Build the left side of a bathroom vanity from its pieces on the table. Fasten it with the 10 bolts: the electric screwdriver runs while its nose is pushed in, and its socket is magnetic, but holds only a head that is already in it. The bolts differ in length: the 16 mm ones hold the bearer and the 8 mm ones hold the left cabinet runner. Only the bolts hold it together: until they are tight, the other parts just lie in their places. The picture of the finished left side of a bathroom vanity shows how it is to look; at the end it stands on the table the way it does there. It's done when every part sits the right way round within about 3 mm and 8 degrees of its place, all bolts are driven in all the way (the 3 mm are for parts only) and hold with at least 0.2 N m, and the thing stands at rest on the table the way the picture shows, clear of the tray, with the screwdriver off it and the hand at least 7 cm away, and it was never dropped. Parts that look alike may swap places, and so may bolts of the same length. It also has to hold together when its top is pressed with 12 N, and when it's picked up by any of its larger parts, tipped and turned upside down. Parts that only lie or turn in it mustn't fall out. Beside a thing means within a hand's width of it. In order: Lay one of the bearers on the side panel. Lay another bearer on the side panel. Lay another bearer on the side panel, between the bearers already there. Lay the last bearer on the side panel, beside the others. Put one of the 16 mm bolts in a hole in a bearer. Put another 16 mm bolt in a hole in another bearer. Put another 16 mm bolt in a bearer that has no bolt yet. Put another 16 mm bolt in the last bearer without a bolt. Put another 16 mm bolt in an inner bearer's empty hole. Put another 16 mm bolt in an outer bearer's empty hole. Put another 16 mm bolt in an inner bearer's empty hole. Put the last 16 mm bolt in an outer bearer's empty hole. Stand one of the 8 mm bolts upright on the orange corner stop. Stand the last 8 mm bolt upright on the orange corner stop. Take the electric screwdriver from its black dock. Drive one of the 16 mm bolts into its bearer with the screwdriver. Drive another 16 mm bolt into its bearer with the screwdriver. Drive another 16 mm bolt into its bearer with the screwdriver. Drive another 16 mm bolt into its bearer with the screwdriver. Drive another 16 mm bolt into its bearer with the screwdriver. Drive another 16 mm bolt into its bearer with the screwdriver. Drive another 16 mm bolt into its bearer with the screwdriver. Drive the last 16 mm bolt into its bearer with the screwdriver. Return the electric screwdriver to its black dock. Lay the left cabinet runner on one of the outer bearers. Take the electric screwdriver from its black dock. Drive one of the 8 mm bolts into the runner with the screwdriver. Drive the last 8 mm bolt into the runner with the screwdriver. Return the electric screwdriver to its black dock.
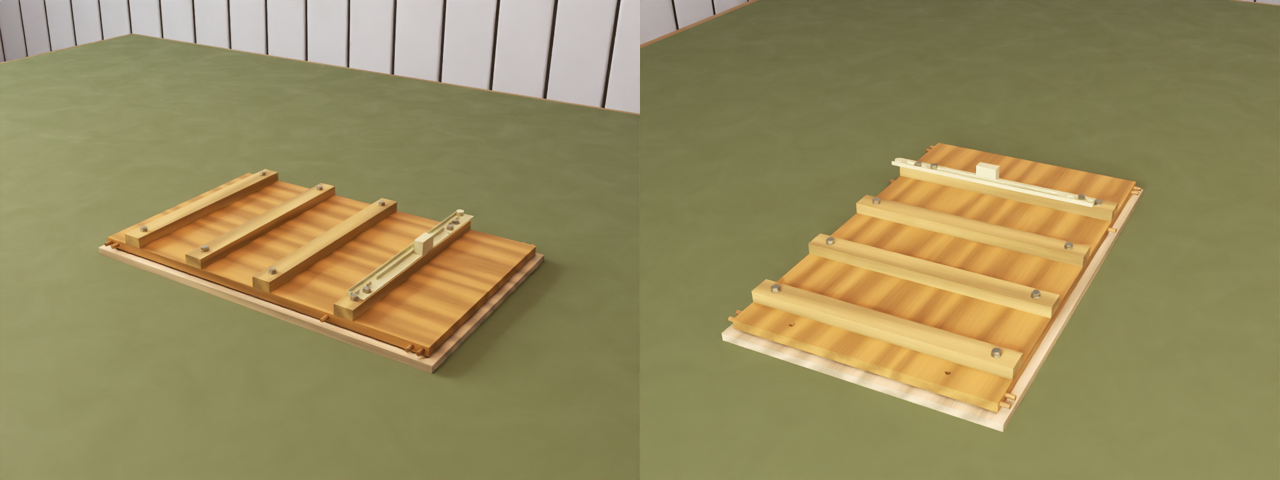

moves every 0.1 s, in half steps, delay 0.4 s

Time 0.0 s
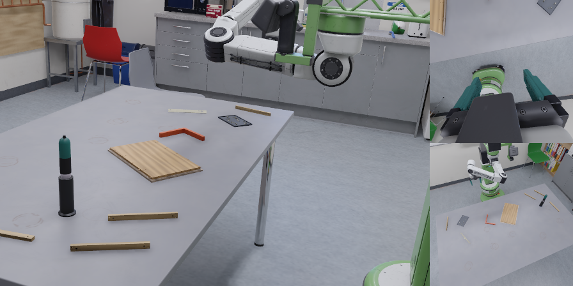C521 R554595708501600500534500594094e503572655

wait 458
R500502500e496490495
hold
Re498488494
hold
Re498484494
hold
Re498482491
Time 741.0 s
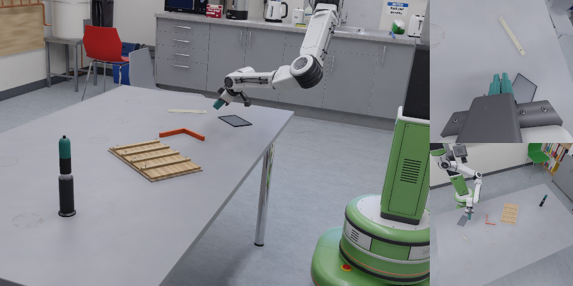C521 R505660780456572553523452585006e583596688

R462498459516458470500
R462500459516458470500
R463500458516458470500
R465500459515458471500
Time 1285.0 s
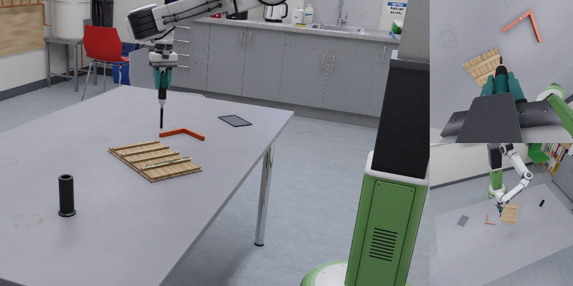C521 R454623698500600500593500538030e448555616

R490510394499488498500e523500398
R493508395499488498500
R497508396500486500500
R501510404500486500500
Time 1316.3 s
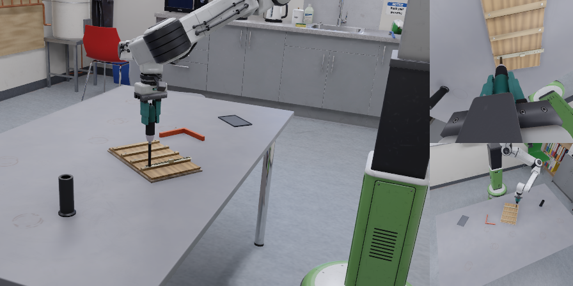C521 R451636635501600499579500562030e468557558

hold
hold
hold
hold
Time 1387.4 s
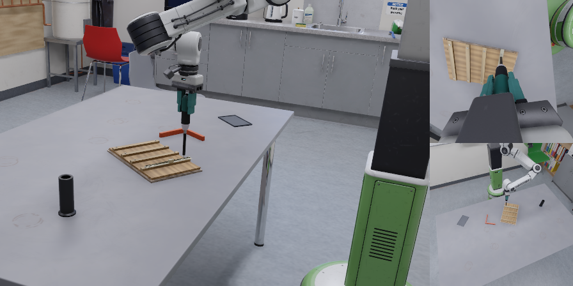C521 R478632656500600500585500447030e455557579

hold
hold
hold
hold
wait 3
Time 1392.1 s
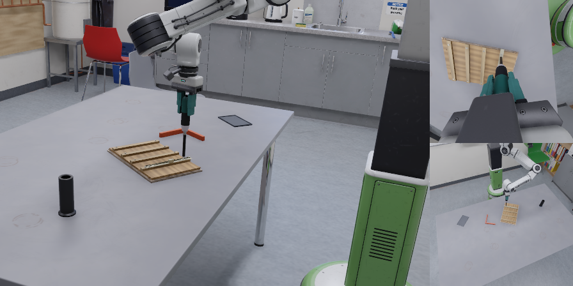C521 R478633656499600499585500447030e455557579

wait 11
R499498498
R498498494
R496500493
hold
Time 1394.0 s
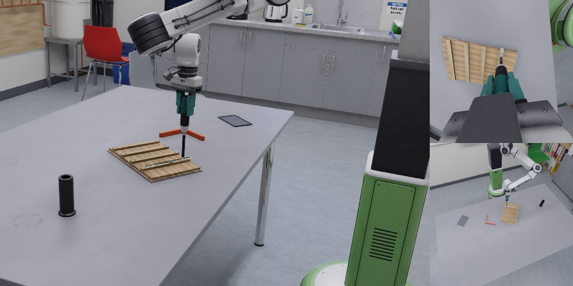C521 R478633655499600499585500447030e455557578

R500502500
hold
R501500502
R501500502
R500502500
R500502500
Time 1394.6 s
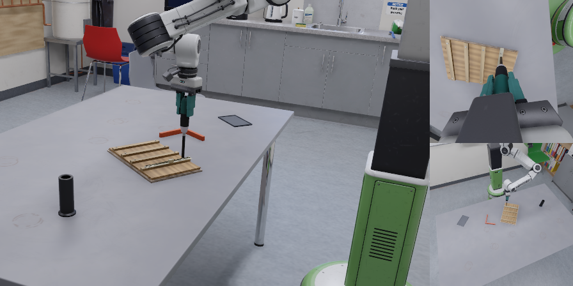C521 R478634655499600499585500447030e456557578

hold
hold
R502500499
hold
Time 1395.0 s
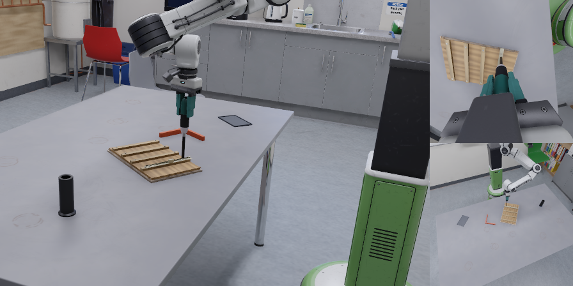C521 R478635655499600499585500447030e456558578

R500498500
hold
hold
hold
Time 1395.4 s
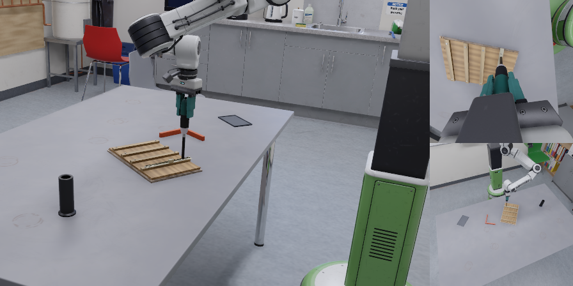C521 R478635655499600499585500447030e456558578

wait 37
R500500500
R500504500
R500506500
R502508499
hold
R500506500
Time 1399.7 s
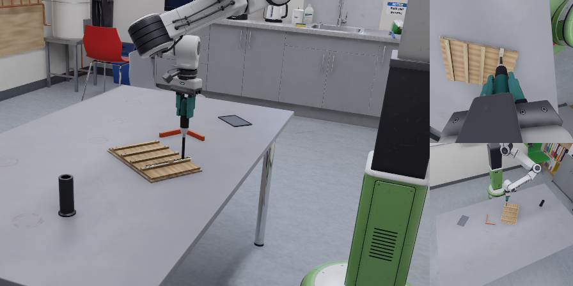C521 R478635655500600499585500447030e456558578

R500506500
R500506500
R502506499
hold
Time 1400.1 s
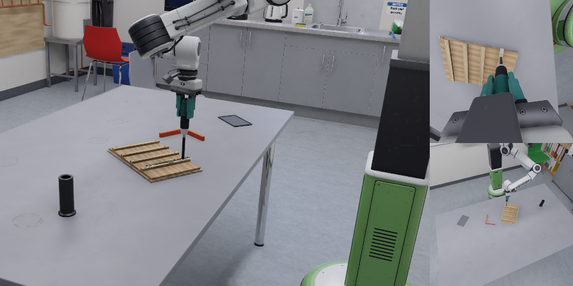C521 R478636655499600499585500447030e456558578

R502506499
hold
R502506499
hold
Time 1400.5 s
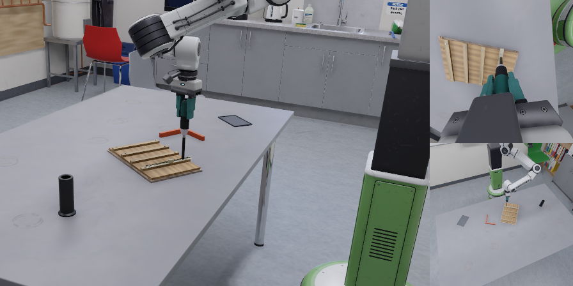C521 R478636655499600500585500447030e456558578

R502506499
hold
R502508499
hold
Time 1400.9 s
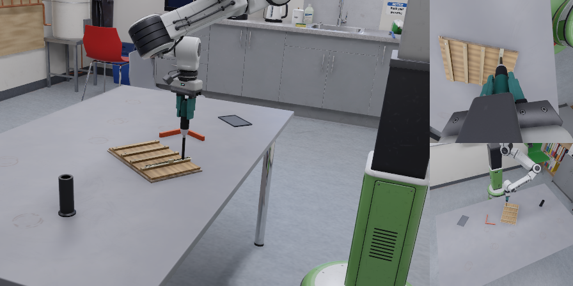C521 R478636655499600500585501447030e456558578

hold
hold
hold
hold
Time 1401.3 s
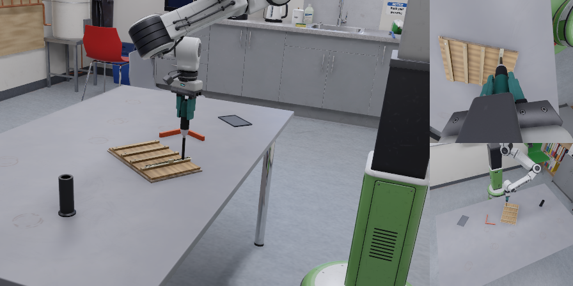C521 R478636655499600500585501447030e456558578

R500506500
hold
hold
R499506498
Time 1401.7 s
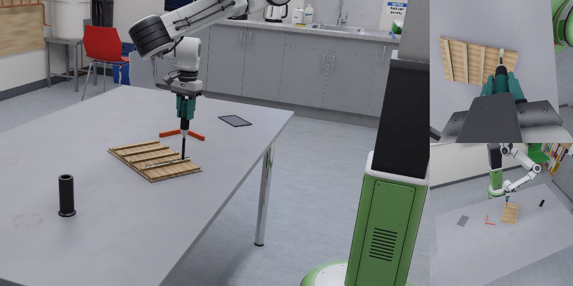C521 R478636655499600500585501447030e456558578

hold
hold
hold
R500506500
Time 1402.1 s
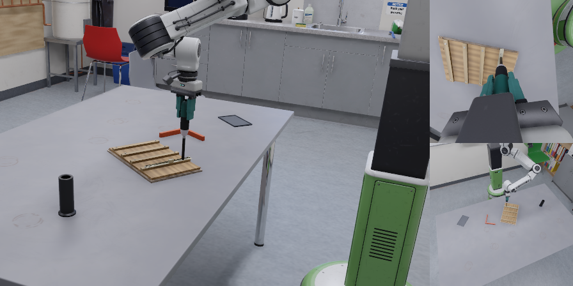C521 R478637655499600500585500447030e456558578

hold
R500506500498500501500
hold
hold
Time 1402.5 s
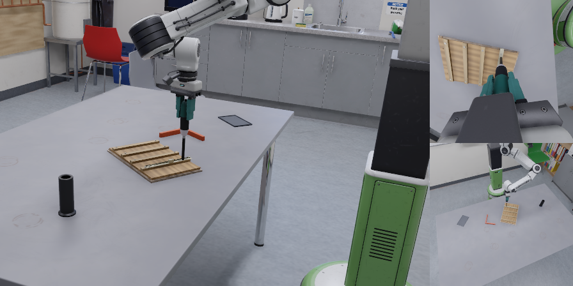C521 R478637655500600500585500448030e456558578

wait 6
R500502500
R500498500
R500496500
hold
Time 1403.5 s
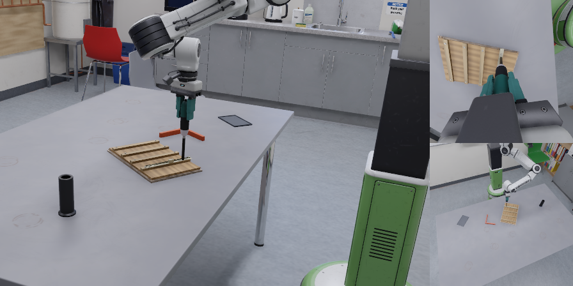C521 R478637655499600499585500448030e456559578

hold
hold
hold
hold
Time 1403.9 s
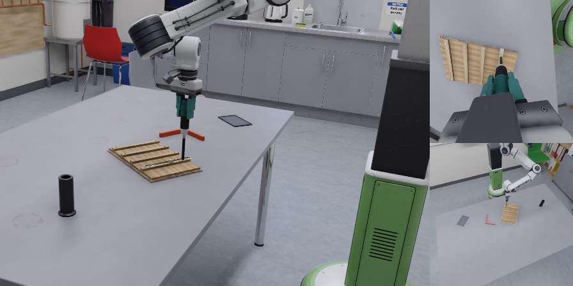C521 R478636655499600499585500448030e456558578

hold
hold
hold
hold
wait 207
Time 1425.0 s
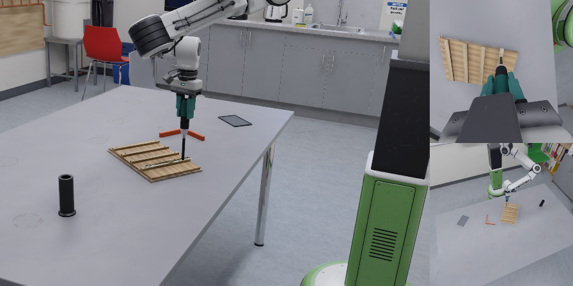C521 R478636655499600499585500448030e456558578

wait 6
R500500500
hold
R500500500503500500500
R499500490508500501500
R500500482516500500500
R499500477518500500500
R500500476518500500500
R500502476518500500500
R500502476520500499500
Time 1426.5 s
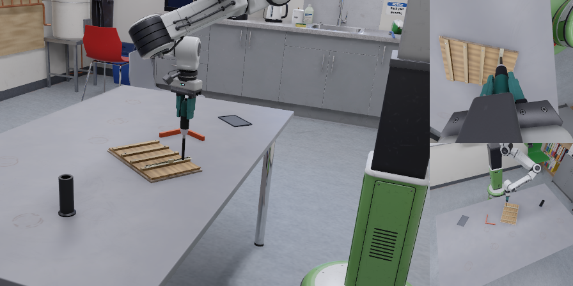C521 R478636653500600505585503448030e458558572

R500502476520500499500
R500502476520500499500
R500504476518500500500
R499504474518500500500
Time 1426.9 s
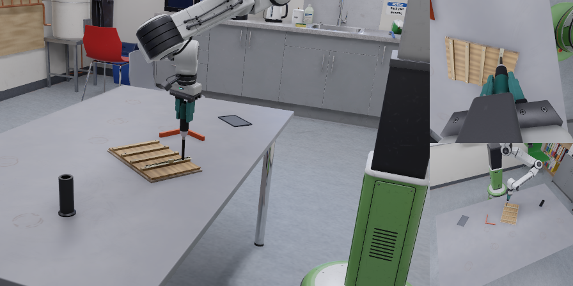C521 R478636649500599517585509448030e467556558

R497506476518500500500
R497506479517500498500
R497502487
R499498496503500500500
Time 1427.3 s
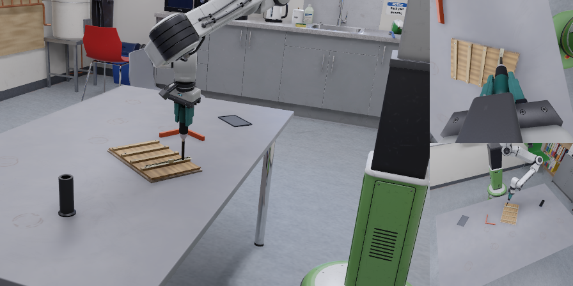C521 R477638643501595532585516451030e477553546

R499492498
R499484496
R500468494
R493454495
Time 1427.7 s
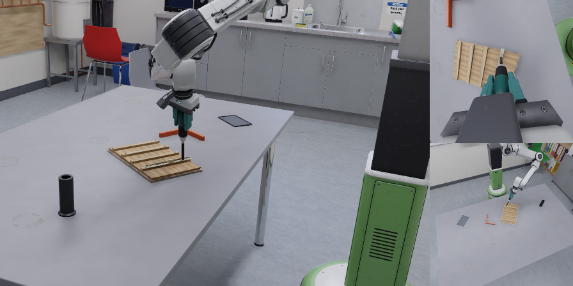C521 R477639640502592540585519452030e481550541

R467452505496496498500
R441456517492492497500
R418466531490490498500
R408474535490490498500
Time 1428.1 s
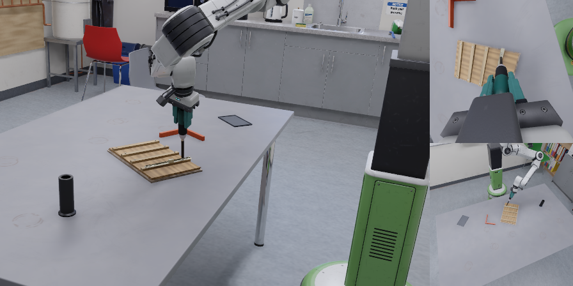C521 R476633639501592540585520452030e481546540

R407482536489490496500
R408486535487490498500
R409484539489488499500
R408480540489488499500
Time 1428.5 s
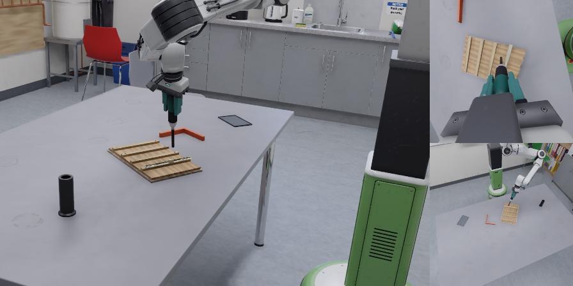C521 R463626643501594534588515456030e469541548

R405476535487488498500
R403472523487486498500e460476561
R405470506489480499500
R407472488489476499500
